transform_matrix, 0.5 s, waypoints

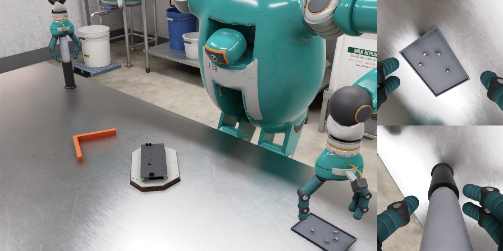R 234 -721 129, 0 1 -100, 94 -35 0, 49, tips 0 -33 145, 12 33 147, -12 33 147. L 384 445 84, 0 1 -100, 73 -68 -1, 92, tips 0 55 146, 12 -53 147, -12 -54 146. Base. Camera 1029 642 608, -66 -59 -47, -66 75 -1
right matrix: 0.347 0.938 0.000 0.234 0.938 -0.347 0.012 -0.721 0.011 -0.004 -1.000 0.129; gripper: 0.049; thumb: 0.000 -0.033 0.145; index: 0.012 0.033 0.147; middle: -0.012 0.033 0.147
left matrix: 0.678 0.735 -0.002 0.384 0.735 -0.678 0.008 0.445 0.005 -0.007 -1.000 0.084; gripper: 0.092; thumb: 0.000 0.055 0.146; index: 0.012 -0.053 0.147; middle: -0.012 -0.054 0.146
base: 0.000 0.000 0.000

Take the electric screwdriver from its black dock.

right matrix: 0.346 0.938 -0.001 0.235 0.938 -0.346 0.013 -0.722 0.012 -0.005 -1.000 0.128; gripper: 0.043; thumb: 0.000 -0.033 0.147; index: 0.012 0.030 0.147; middle: -0.012 0.029 0.147
left index: 0.012 -0.054 0.147; middle: -0.012 -0.054 0.147
